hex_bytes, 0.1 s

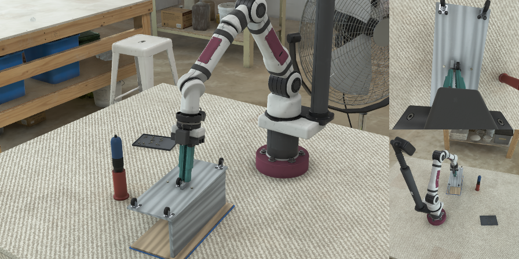R -49 740 1350, -10 98 -17, -88 -1 48, 6. Camera 887, -1 41 91, 100 3 0

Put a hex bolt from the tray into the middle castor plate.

800800800800800800F48
